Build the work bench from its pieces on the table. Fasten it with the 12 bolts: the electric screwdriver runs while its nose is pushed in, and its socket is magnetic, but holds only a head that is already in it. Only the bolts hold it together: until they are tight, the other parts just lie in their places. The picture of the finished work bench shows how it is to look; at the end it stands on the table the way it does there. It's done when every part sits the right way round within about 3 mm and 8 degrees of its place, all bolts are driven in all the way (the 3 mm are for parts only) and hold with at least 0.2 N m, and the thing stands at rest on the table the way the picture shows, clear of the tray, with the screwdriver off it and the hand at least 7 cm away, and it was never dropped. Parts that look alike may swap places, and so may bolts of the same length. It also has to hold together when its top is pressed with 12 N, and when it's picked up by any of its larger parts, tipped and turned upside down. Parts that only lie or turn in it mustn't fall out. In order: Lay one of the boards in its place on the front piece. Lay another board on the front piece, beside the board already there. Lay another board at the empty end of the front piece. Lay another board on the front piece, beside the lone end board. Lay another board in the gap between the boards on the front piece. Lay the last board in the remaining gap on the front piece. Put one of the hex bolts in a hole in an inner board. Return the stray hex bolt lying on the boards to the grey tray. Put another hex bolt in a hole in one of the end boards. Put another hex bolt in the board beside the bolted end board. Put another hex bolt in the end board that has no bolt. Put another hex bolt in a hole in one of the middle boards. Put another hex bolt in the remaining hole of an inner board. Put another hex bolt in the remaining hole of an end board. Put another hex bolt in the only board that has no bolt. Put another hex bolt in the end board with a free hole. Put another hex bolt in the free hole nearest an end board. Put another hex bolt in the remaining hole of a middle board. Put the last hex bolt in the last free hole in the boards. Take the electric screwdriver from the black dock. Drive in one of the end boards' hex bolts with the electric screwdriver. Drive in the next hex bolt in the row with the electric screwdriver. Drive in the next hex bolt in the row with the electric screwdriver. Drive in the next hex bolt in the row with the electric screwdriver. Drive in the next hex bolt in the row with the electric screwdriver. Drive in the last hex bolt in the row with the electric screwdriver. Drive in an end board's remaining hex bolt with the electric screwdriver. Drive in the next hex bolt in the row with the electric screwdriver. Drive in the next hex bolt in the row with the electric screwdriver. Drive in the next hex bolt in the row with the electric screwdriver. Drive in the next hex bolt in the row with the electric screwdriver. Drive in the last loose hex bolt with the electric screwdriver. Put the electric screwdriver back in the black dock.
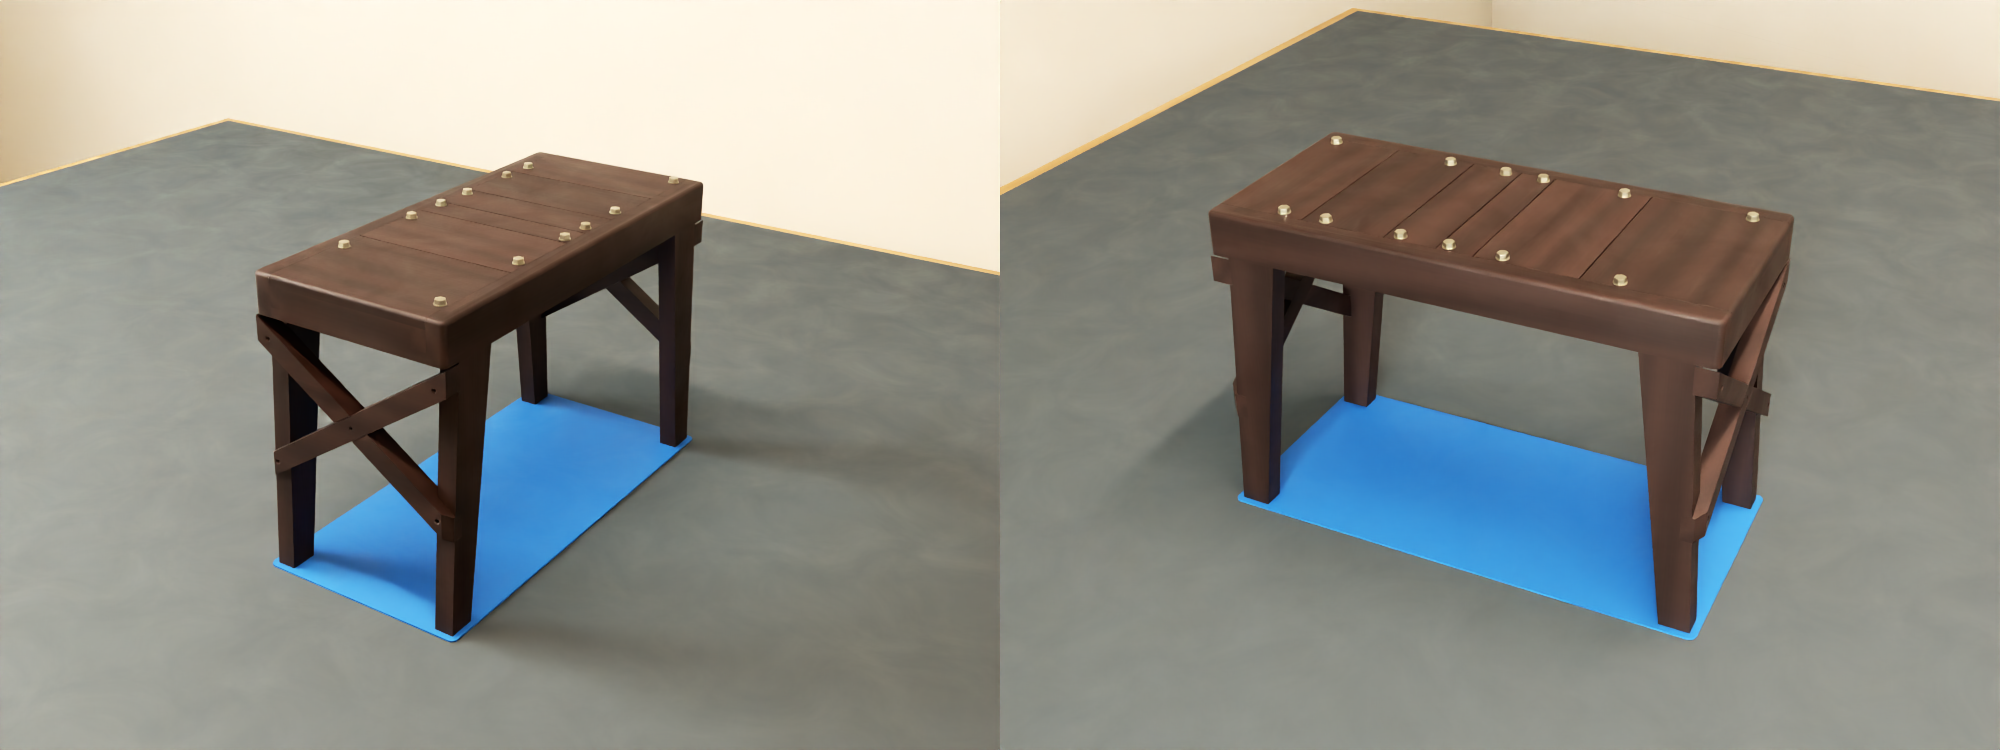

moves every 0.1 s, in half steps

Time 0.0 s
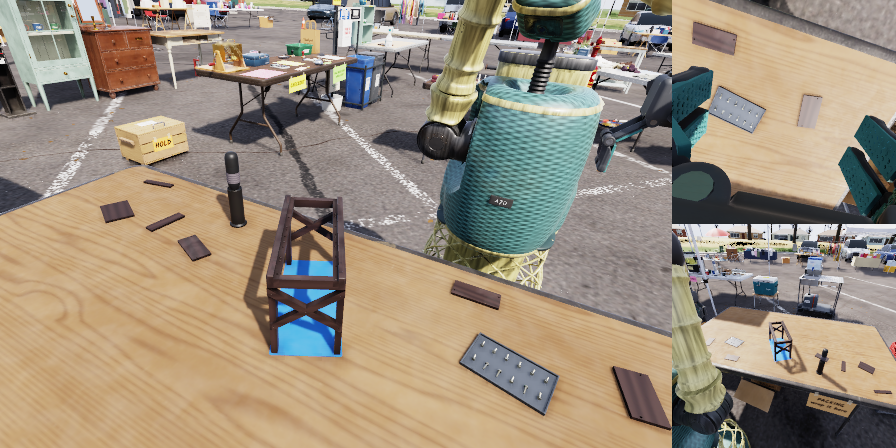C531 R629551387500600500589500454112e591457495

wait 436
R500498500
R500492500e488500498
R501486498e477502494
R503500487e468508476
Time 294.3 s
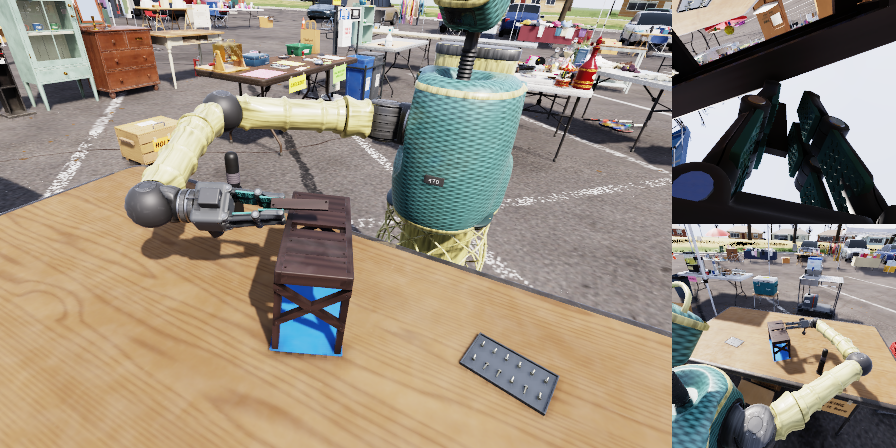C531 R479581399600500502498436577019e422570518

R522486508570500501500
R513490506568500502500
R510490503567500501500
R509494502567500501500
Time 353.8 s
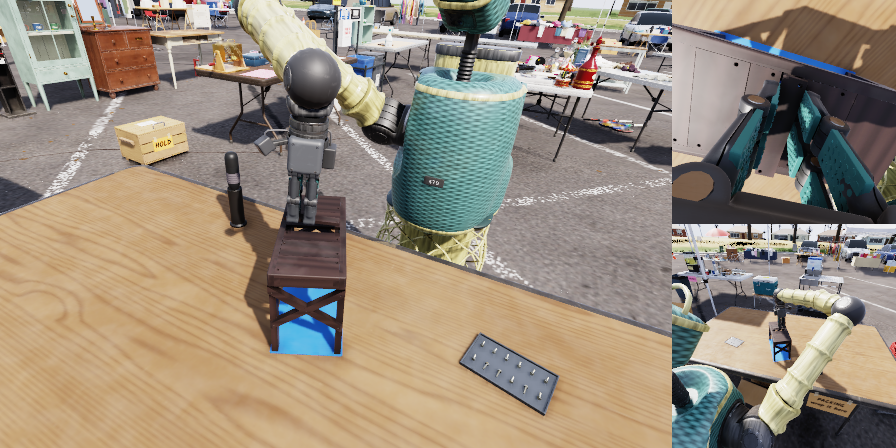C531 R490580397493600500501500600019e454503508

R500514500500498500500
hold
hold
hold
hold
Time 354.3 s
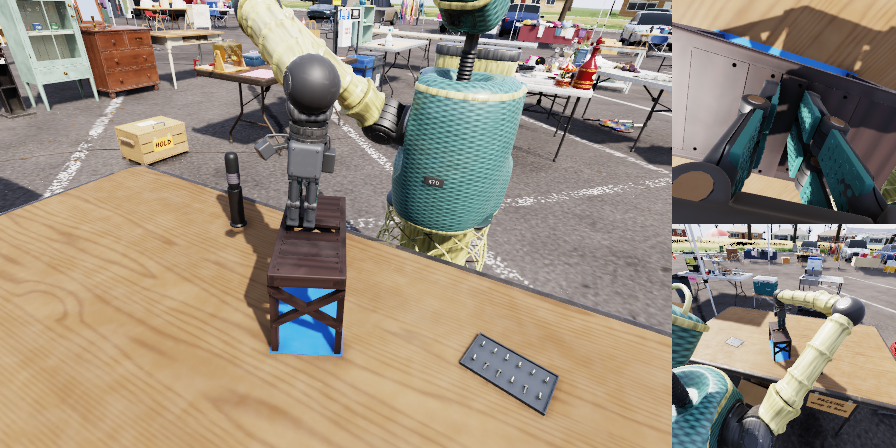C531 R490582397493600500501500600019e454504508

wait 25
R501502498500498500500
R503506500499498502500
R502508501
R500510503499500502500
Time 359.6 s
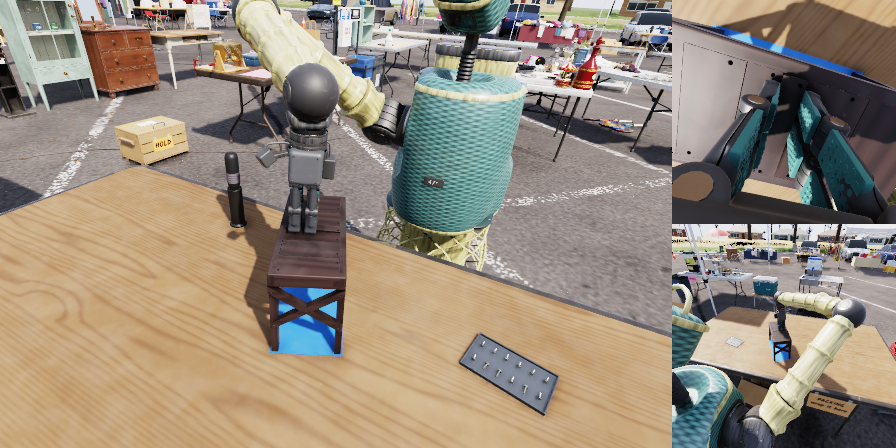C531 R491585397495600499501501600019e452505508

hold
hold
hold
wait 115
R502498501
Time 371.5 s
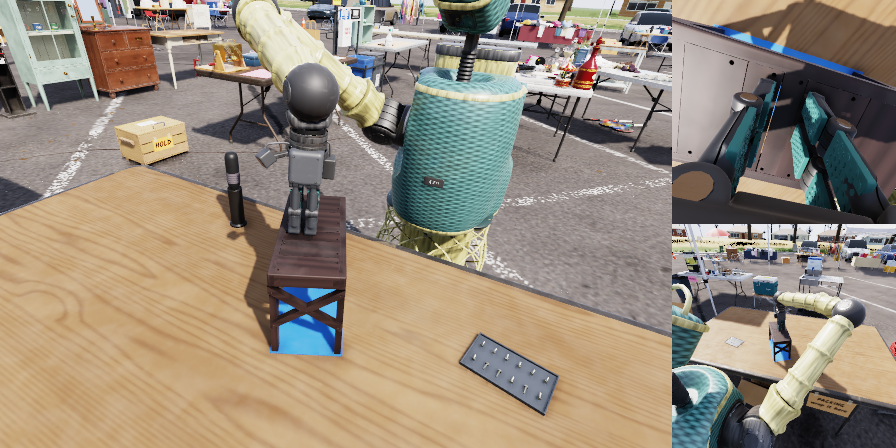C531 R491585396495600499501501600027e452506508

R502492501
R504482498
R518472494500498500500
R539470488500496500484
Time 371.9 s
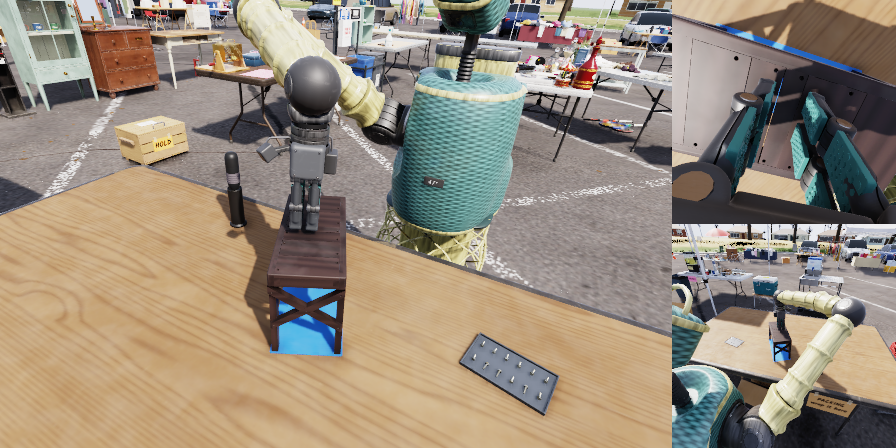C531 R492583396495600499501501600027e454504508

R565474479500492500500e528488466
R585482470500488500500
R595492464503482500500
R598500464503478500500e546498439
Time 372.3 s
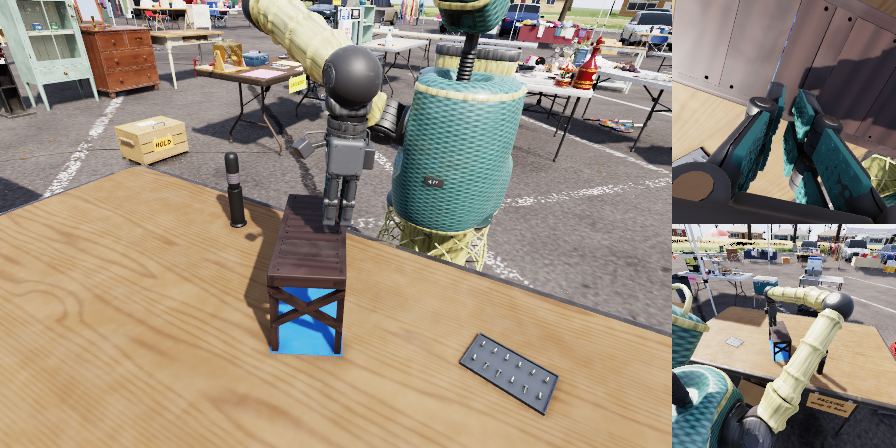C531 R506578391495600499493501600011e462501499

R597510461500476500500
R595522462498474499500
R592532465500470497500e537516437
R588540466501470498500
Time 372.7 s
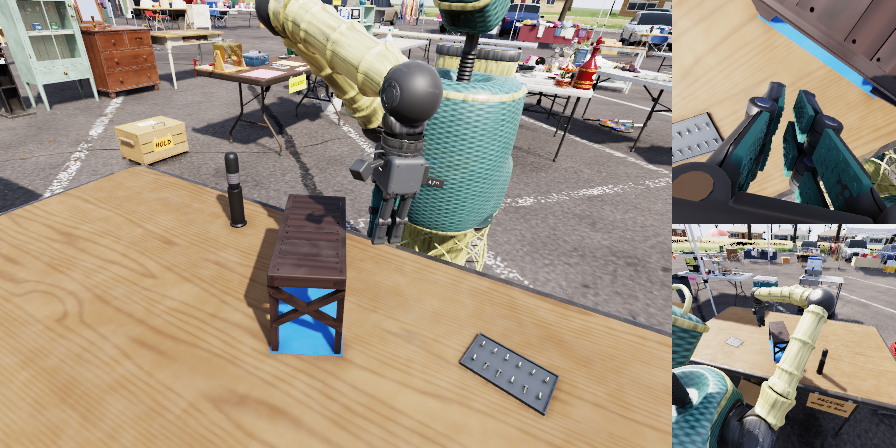C531 R530582382495600499472500596011e472503485

R583550465498468499500e535528436
R584556468498468499500
R581560469498468499500
R577562467498470499500e537540437
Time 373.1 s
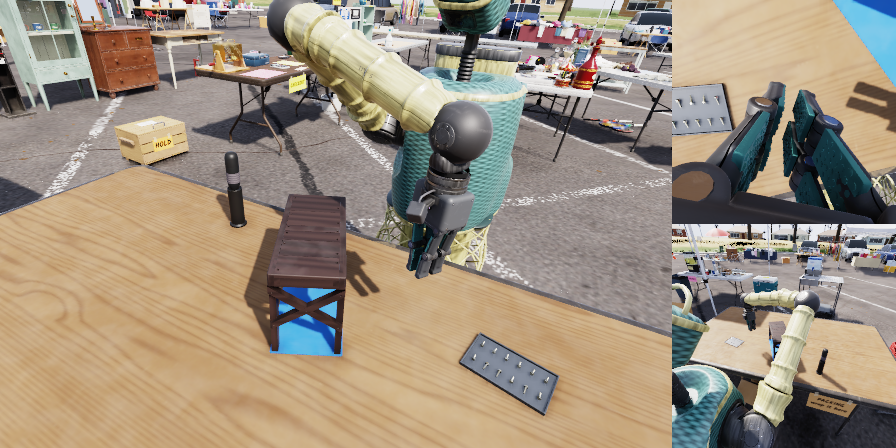C531 R548594375496600498450500586011e481508471

R578562469501470498500
R579562467501472498500
R579560467498474499500e549542442
R578560469498478499500
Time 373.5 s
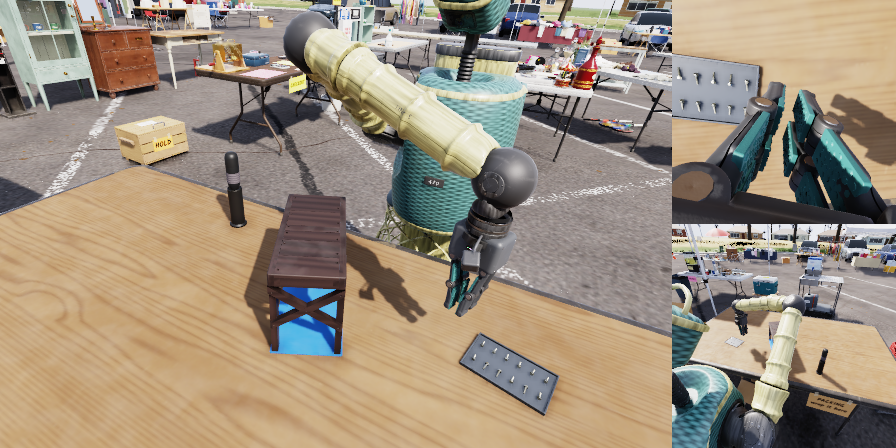C531 R565607368497600499433499574011e491518457

R571560471498482499500
R567560473498486499500e548540454
R551554480497492500500
R532548487497496500500
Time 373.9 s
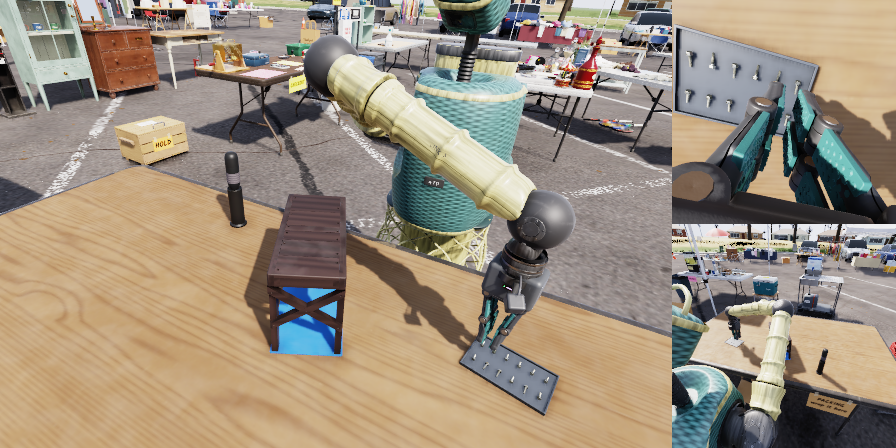C531 R579620363497600498425499566011e502526447

R512534495
R503524500e498518493
hold
hold
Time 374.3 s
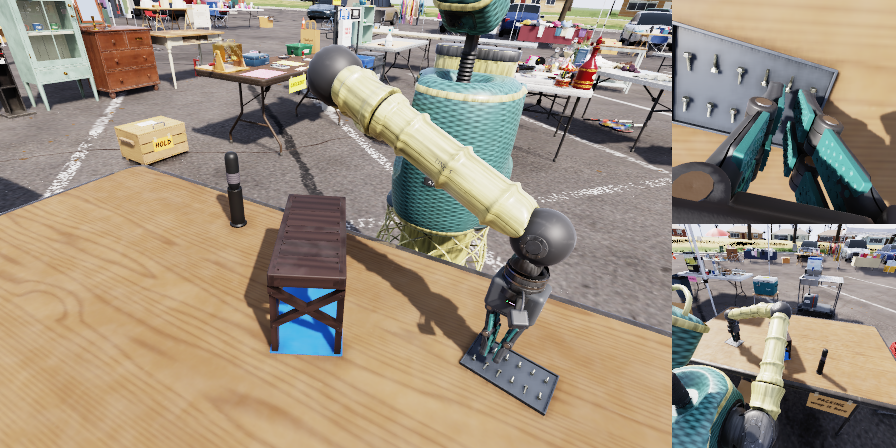C531 R581625362498600497425500566011e503529445

R500498500500500500500
hold
hold
hold
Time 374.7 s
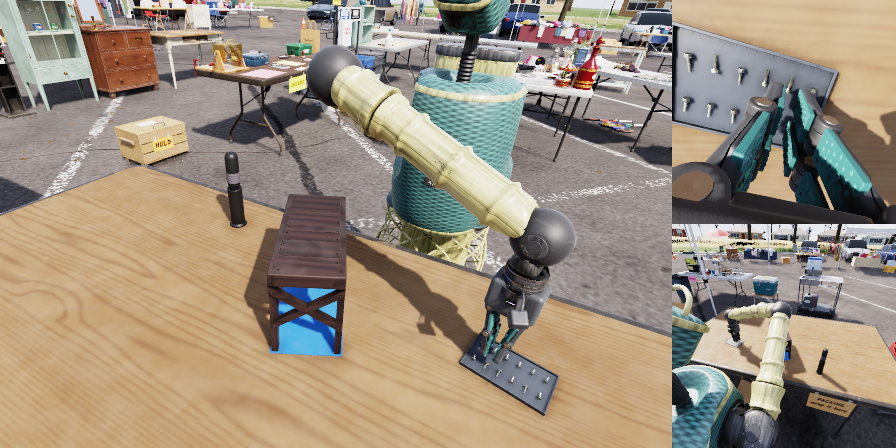C531 R581625362498600497425500566011e503529445

hold
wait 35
R500504500500498500500
R500510500500496500500
R500518500500496500500
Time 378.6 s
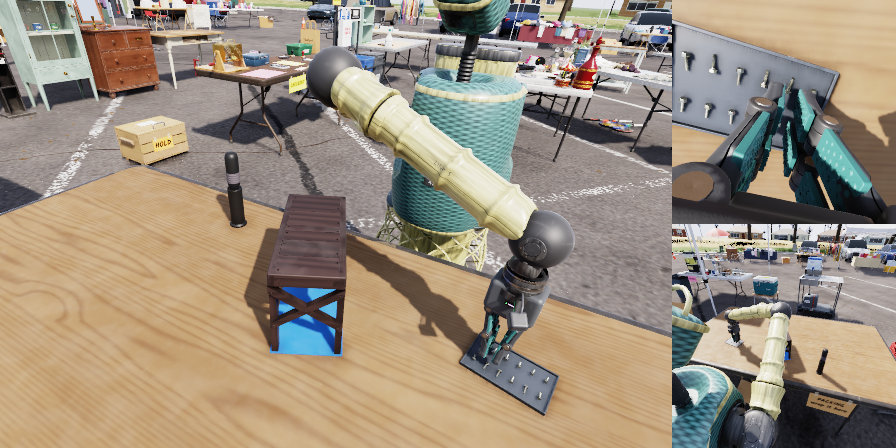C531 R581627362498600497423500564011e503530445

R500522500500494500500
R499522502
R499518502
R500510500
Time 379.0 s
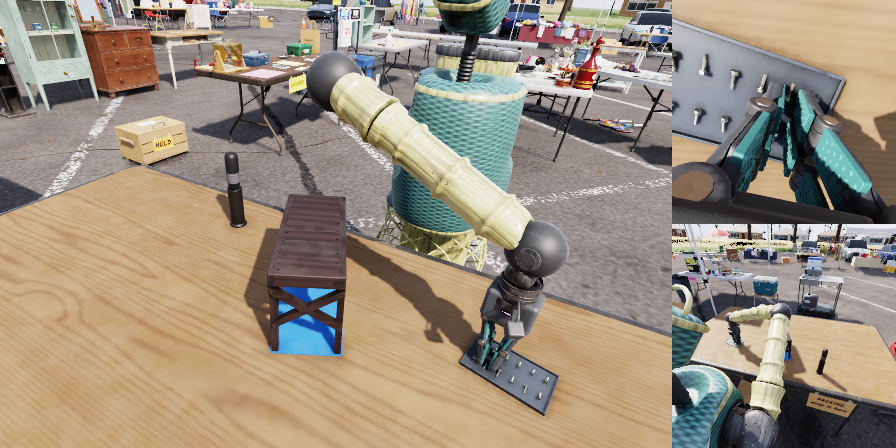C531 R581631362498600497422500562011e503532444

R501506498
R500504500
hold
R500502500500500500494
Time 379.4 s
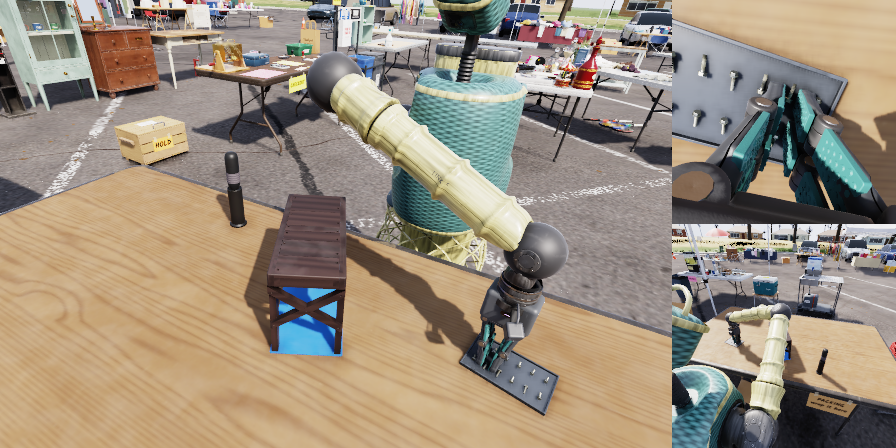C531 R581632362498600497422500563010e503532444

R500502500500500500494
hold
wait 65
R502498501
R500490500
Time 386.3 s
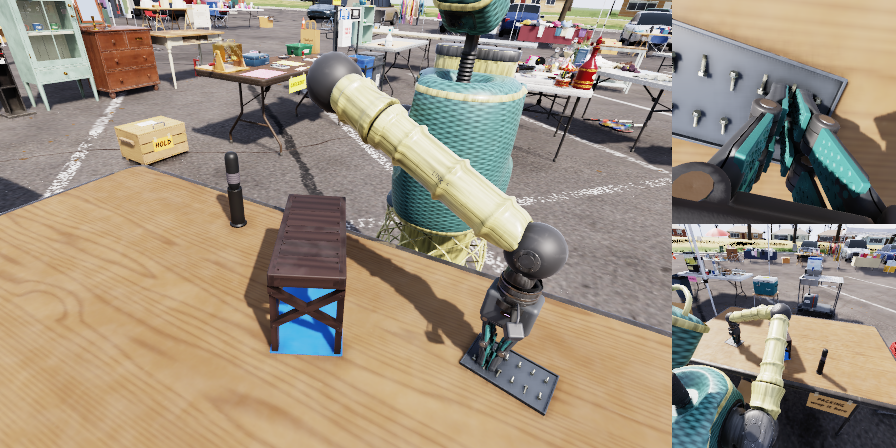C531 R581632362498600497422500563006e503532444

R493478505500498500500
R481464513497498500500
R464454522493496499500e455468533
R446446530486490498500
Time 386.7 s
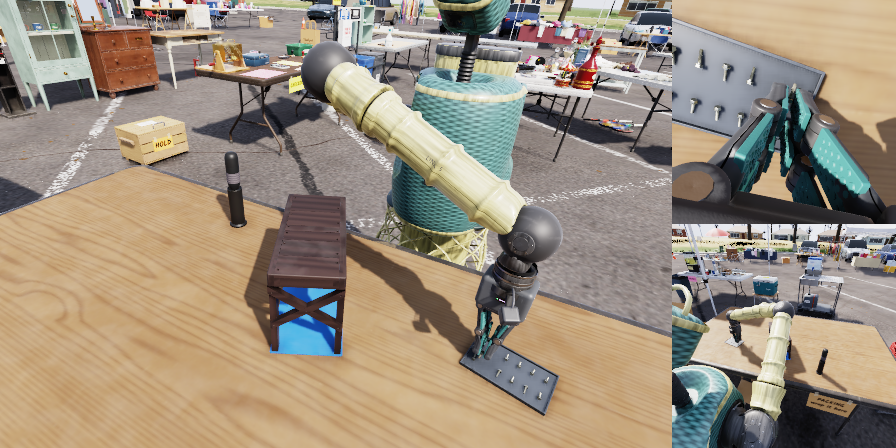C531 R577625364498600495421502561006e498527448

R432440537481486497500
R427436544476482498500e410452583
R426434542472480500500
R427434541469478500500e408460601
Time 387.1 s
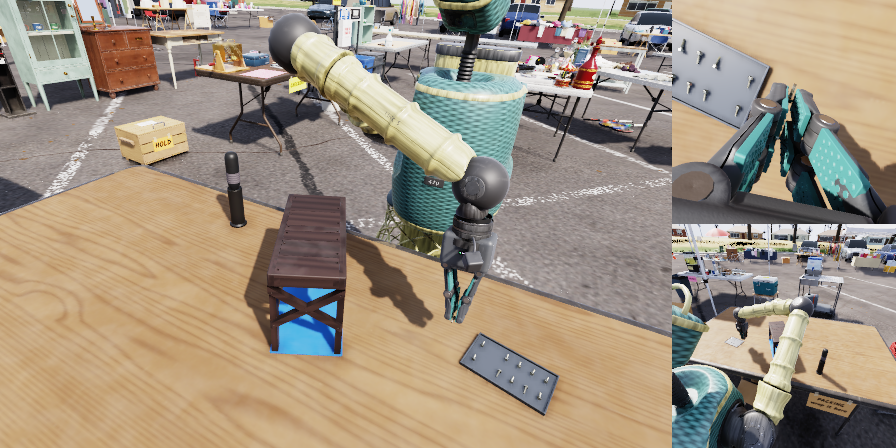C531 R561611373501597476414513549006e479516466

R428432539463476501500
R428432539461474504500e411474613
R428430539458474507500
R430430538457474508500e417492621
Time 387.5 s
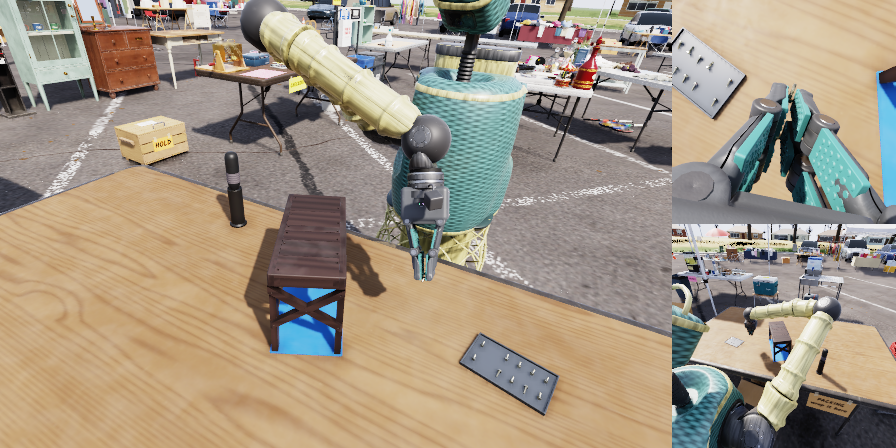C531 R545596381506586449406522526006e460510490

R430432540455476510500
R426436542453476513500e418520624
R424438544452478514500
R420444543453482516500e419558622
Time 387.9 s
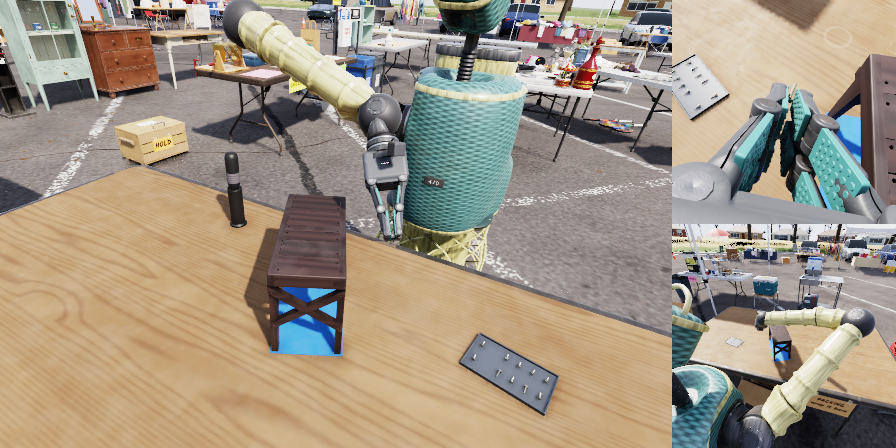C531 R529582390511564424402518501006e442514517

R414452543455484517500
R412466544457486517500
R409478544460488516500e431608617
R406490544463490516500
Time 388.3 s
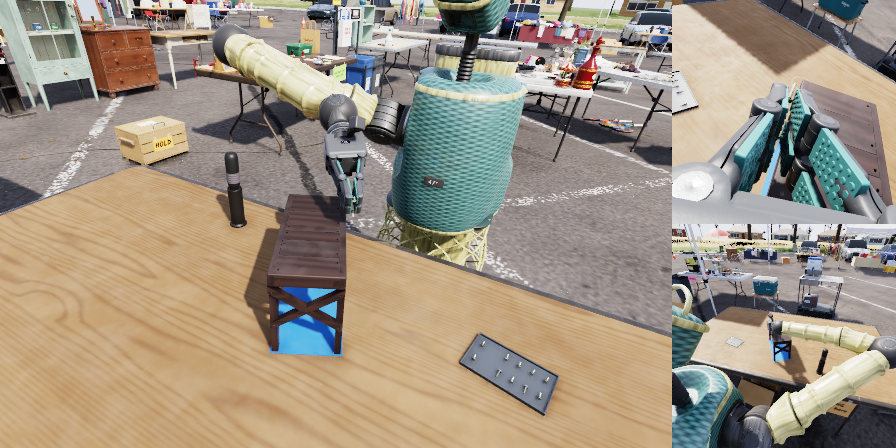C531 R511573400514539409401504487006e426532543

R402502543467494514500
R404510543473496511500
R414516538477498509500
R429520529484498507500
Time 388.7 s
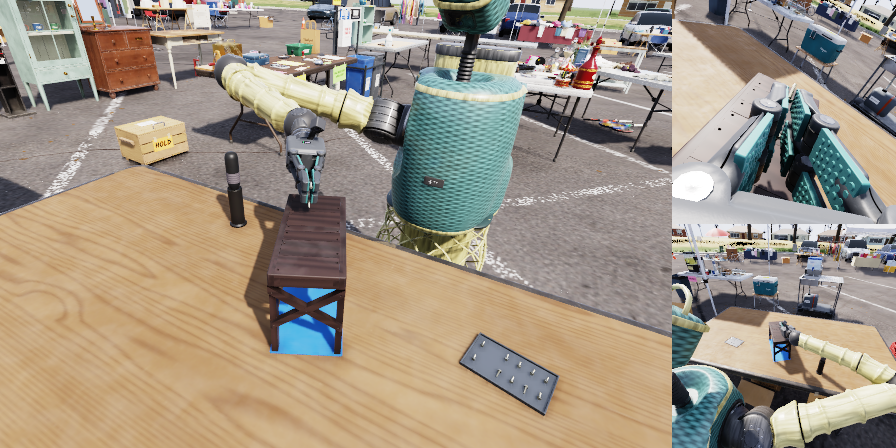C531 R491575409515520403402491483006e419554567

R449522520492498504500
R477520509
R493516502
R500510500500502500500
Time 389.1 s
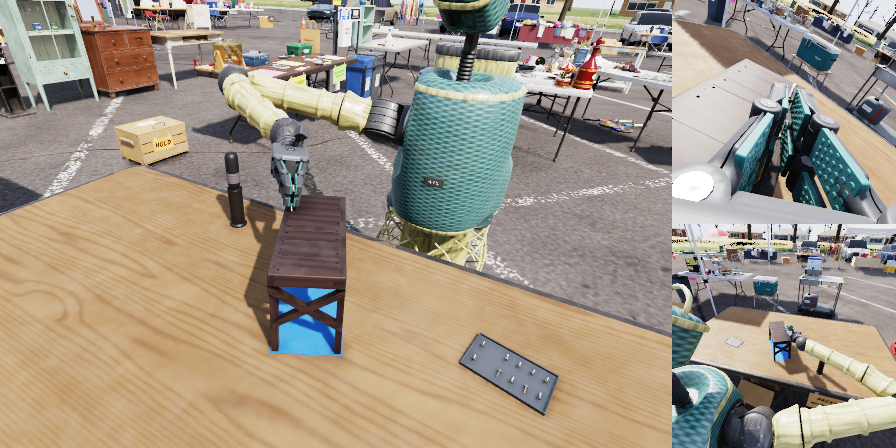C531 R484579412516516403402489483006e418561574

hold
hold
hold
hold
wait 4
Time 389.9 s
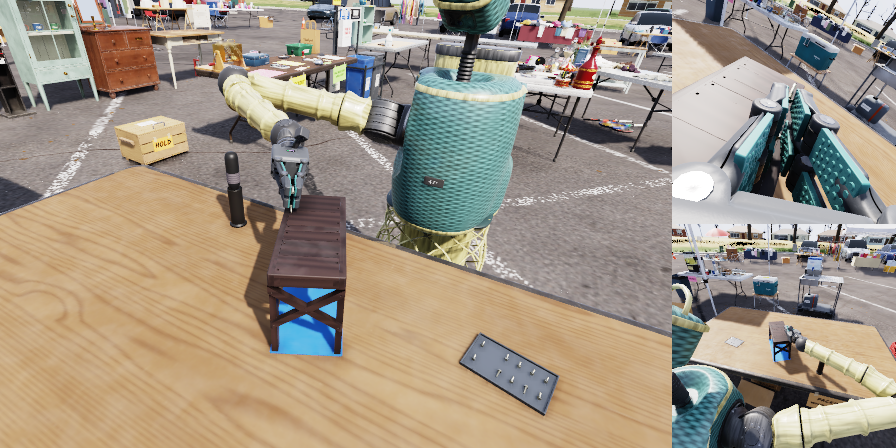C531 R484580412515516402402489483006e418562574

hold
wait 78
R501500498499498502500
R503502500499498504500e497510500
R502504501499500504500
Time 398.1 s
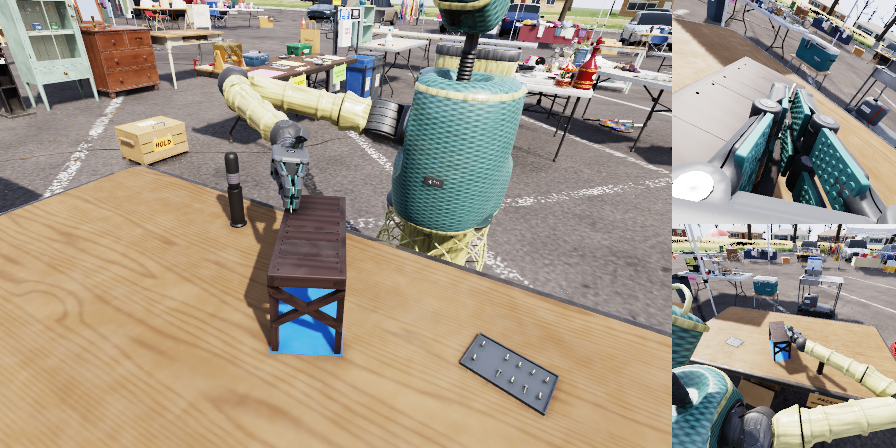C531 R484580412515516402402488483006e418562574

R502506501499500504500e497512500
R503504500499500504500
R503504500
R503504500
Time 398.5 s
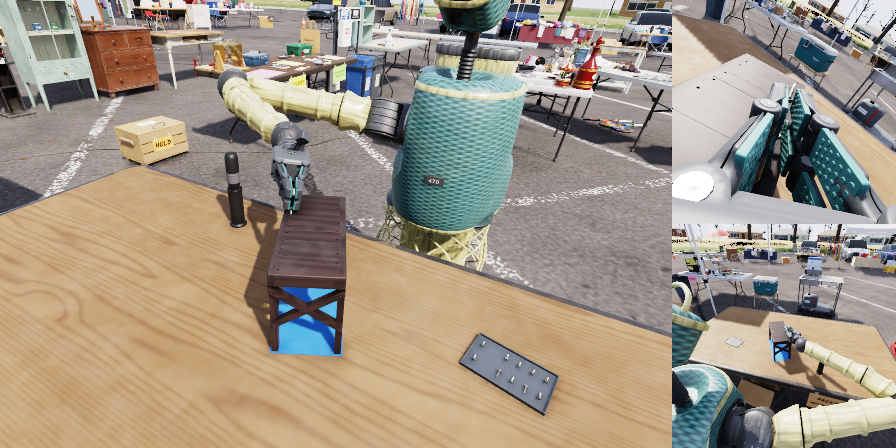C531 R484581412515516402403485483006e418564574

hold
R500502500
hold
R500502500
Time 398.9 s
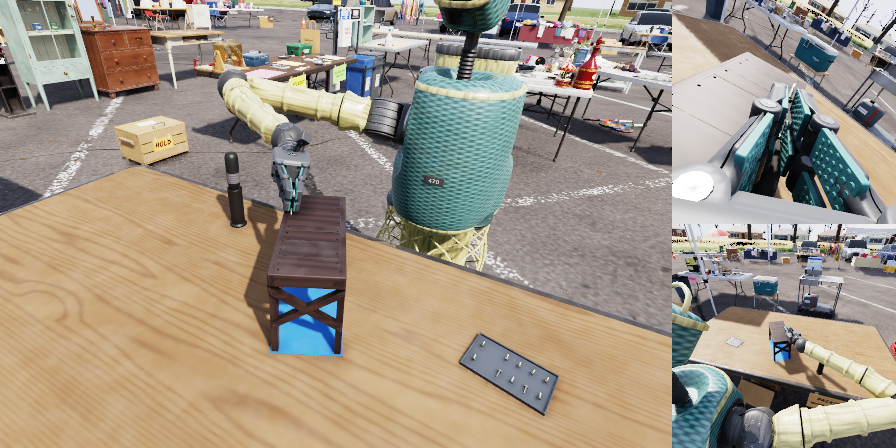C531 R484581412515516402403485483006e418564574

R500504500
R500504500
R503504500
R501504498500500500506
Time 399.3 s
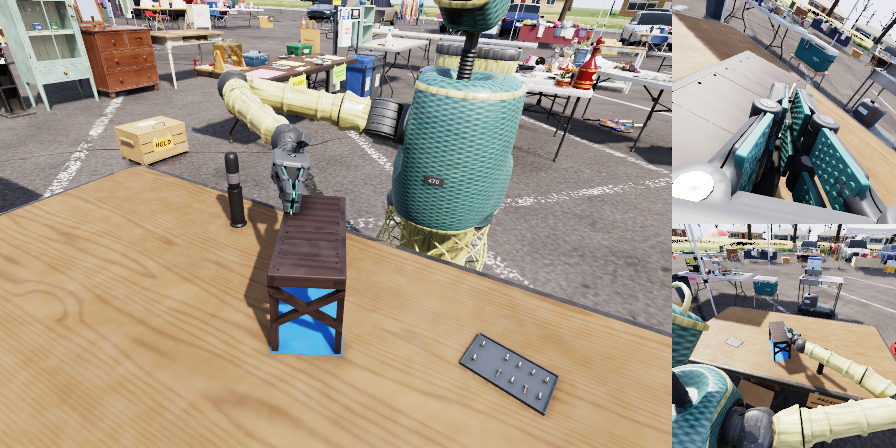C531 R484582412515516402403485483006e418565574

hold
hold
hold
hold
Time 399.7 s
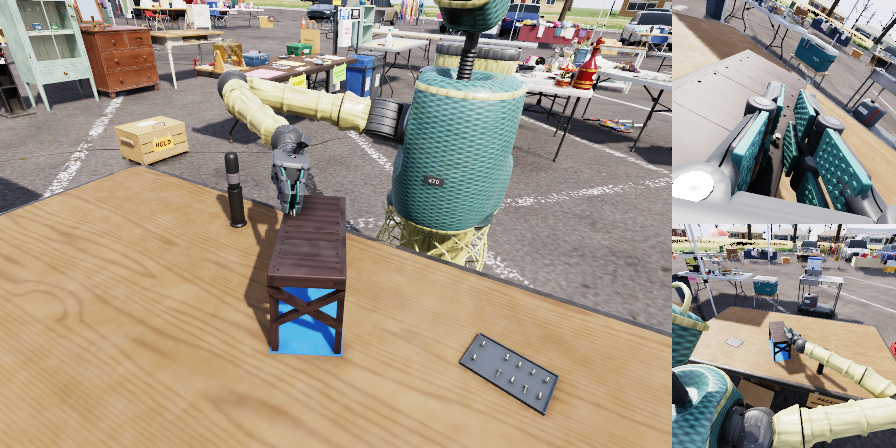C531 R484583412515515402403485483013e418565574

hold
hold
hold
hold
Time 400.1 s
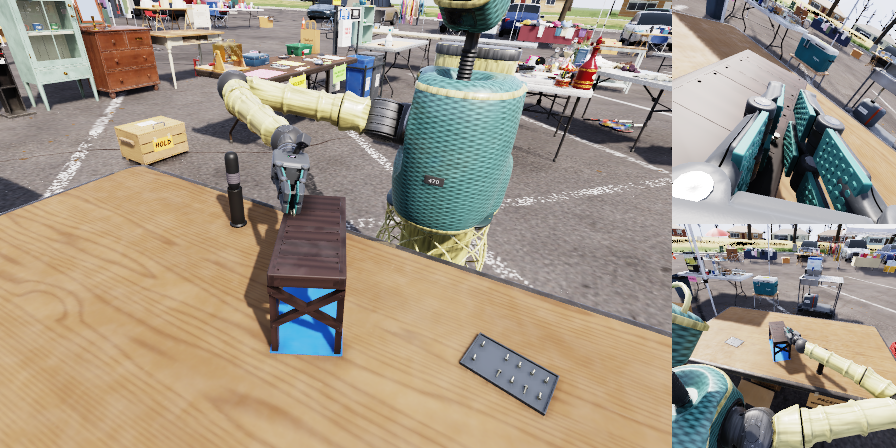C531 R484583412515516402403485483012e418565574

hold
hold
hold
hold
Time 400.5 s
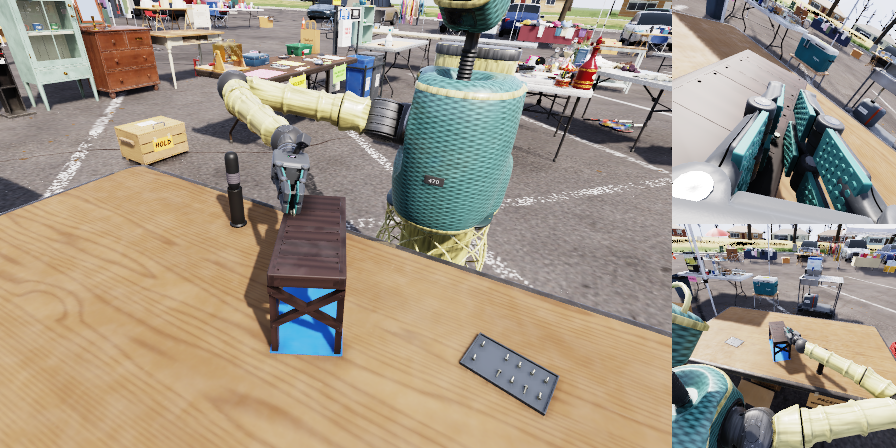C531 R484583412515516402403485483012e418565574

hold
hold
hold
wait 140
R502496501
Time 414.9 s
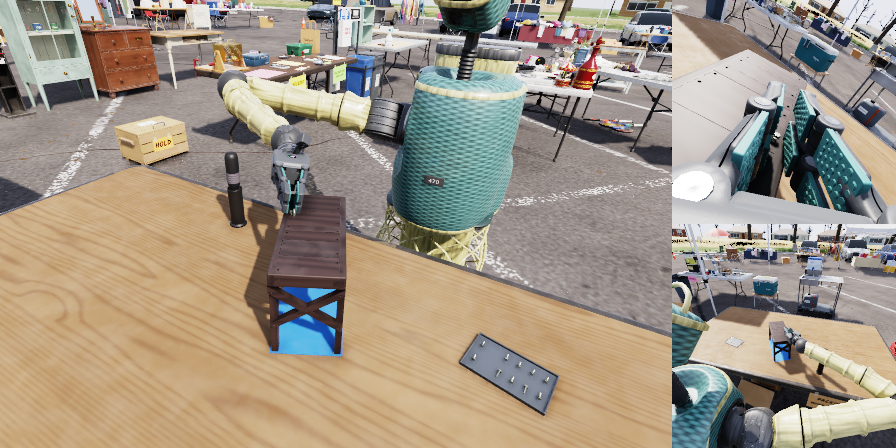C531 R484583412515516402403485483012e418565574

R502488501
R502480501
R503476500
R503478497501500496500
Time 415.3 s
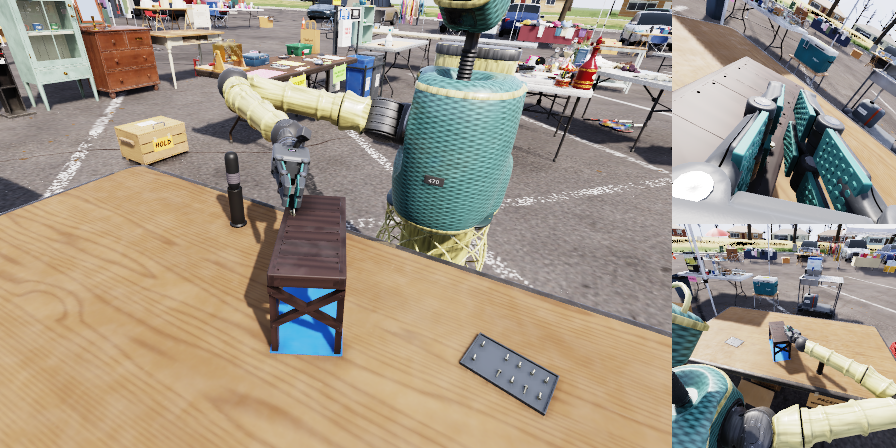C531 R484579413515516402403485483013e418563574

R504486493503500490500
R505496491503502487500
R505502491503504484500
R504502493502502486500
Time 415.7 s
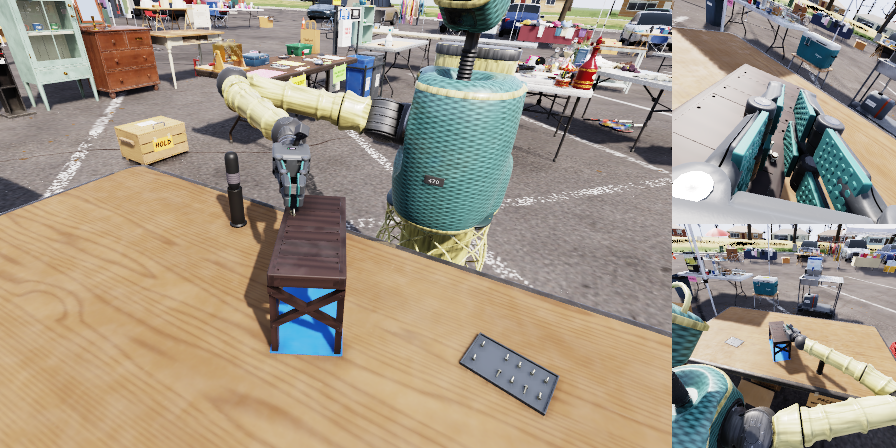C531 R485578411515516402401496484012e418562572

R502502494501502490500
R503500497499502494500
R501500498500500497500
hold
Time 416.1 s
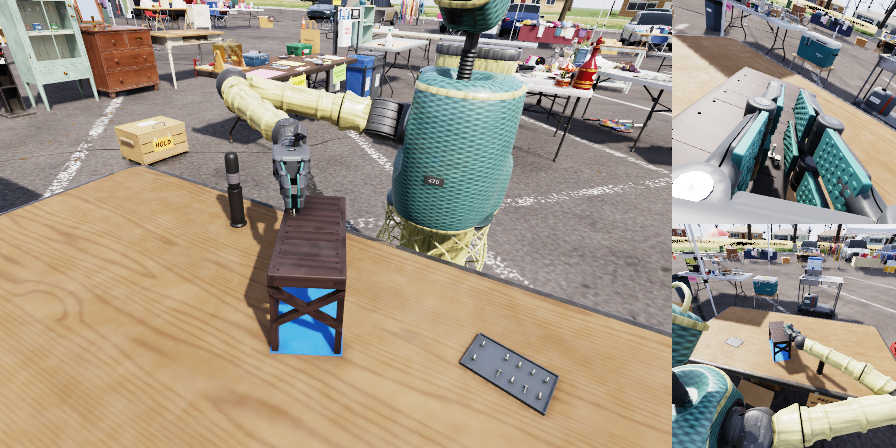C531 R485578410515516402401500485013e418563571

hold
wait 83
R502504501
R502508501
R501510498
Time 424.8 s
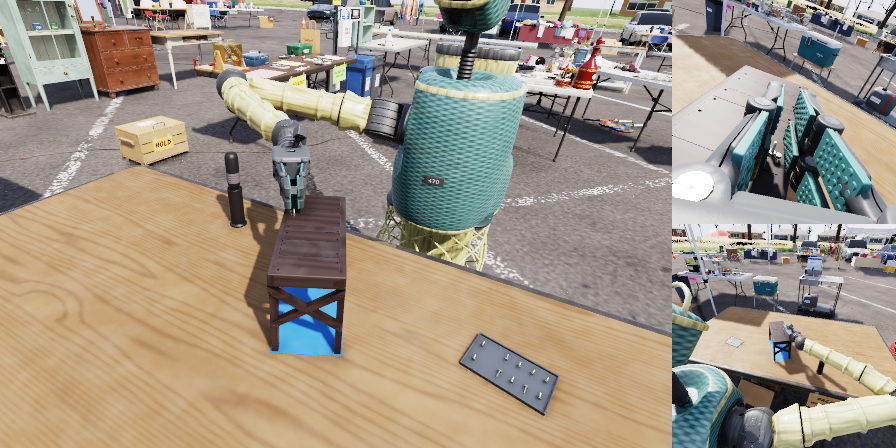C531 R485579410515516402401500485012e418563571

R501510498
R503508500
R502506501
hold
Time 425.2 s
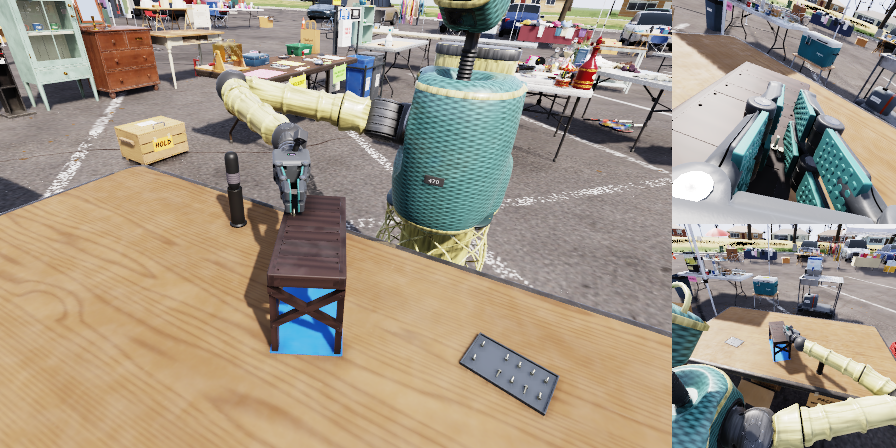C531 R485581410515516402401500485012e417564571

hold
R503498500500500500488
hold
hold
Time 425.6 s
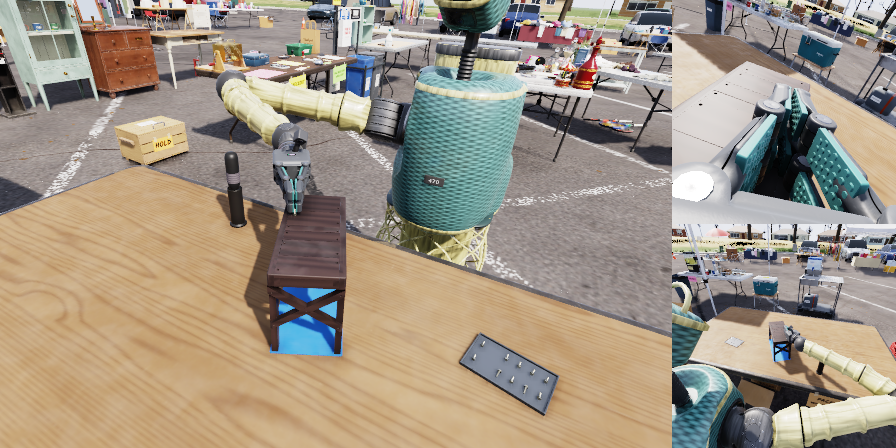C531 R485581410515516402401500485002e417564571

R500500500
hold
hold
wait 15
R501498498
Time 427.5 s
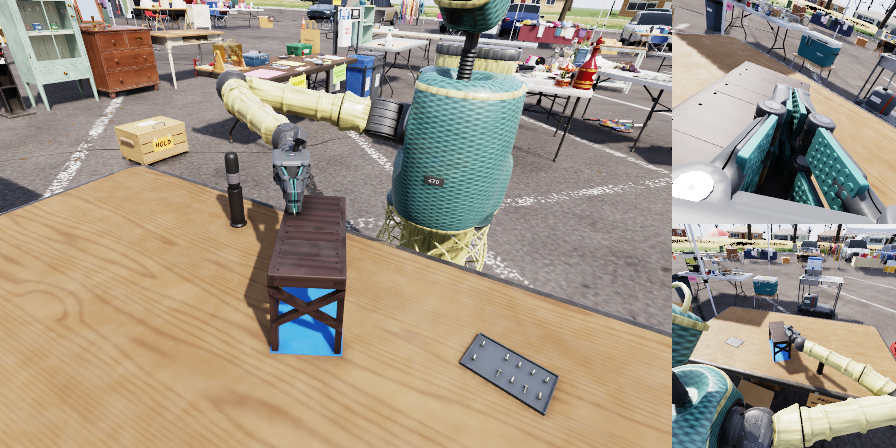C531 R485581410515516402401500485001e417564571

R501490498
R504480498
R518472494503500500500
R536468485506500499500
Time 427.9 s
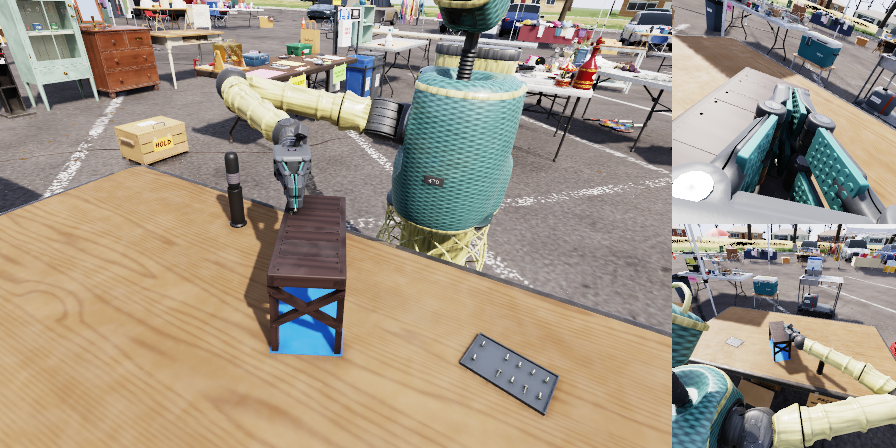C531 R486577410515516403401501484001e418562570

R561470473511502496500
R582478467516504493500
R595490462526504491500e520414395
R598498457533504488500
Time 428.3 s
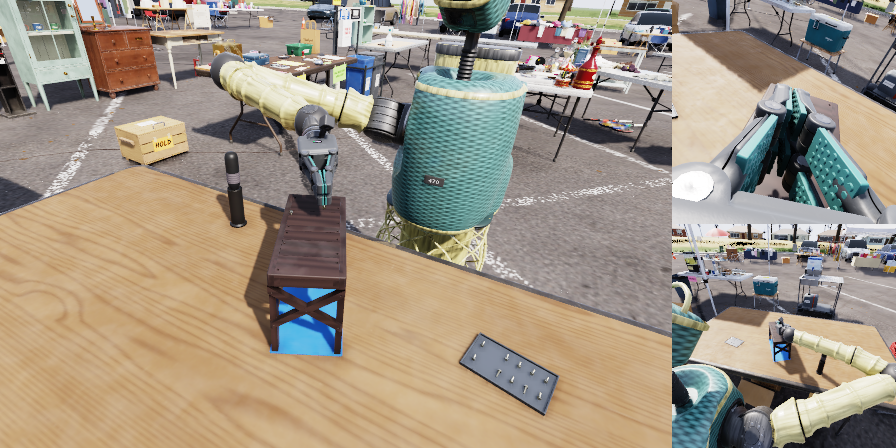C531 R500573404515525404401506486001e420547552

R597508456537506487500
R595518454541510485500e557398378
R592530455544512485500
R588540454548514486500e575416375
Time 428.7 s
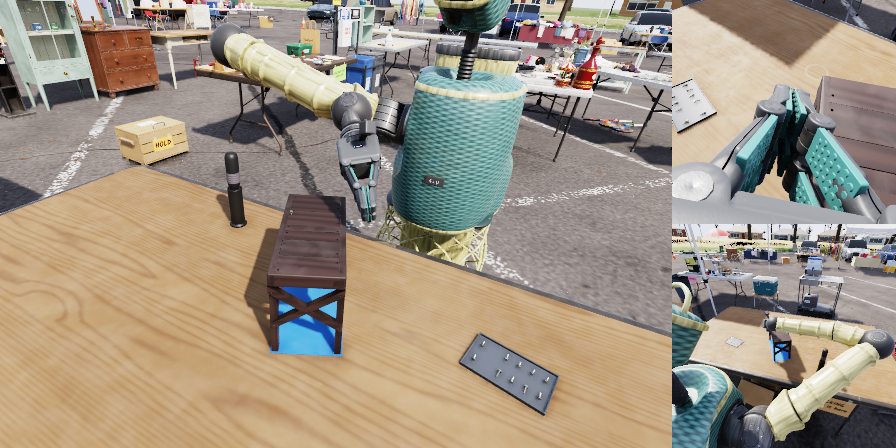C531 R523577393513553416402521498001e432525526

R582550454550516487500
R578556456550520487500e582450376
R576560456550522487500
R573564456550522490500e581490375
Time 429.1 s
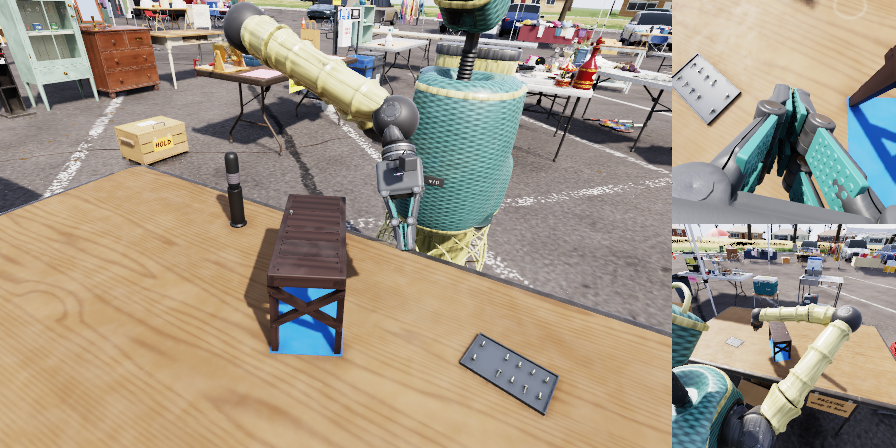C531 R540589384509579440406527521001e450514499

R573566456549522491500
R571566458546524494500
R571564458544524497500e589526384
R573564456541522498500
